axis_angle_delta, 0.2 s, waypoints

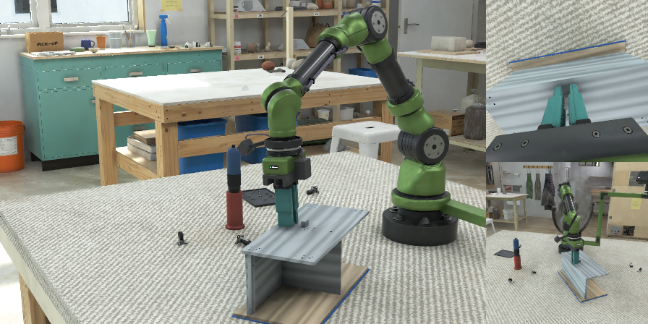R 425 104 139, -2 7 -100, -82 -57 -2, 12. Camera 1087 1149 540, -46 -85 -23, -88 48 -2

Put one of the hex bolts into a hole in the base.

position: 0.0 0.0 0.8; rotation: -0.38 -0.92 -0.06 0.1
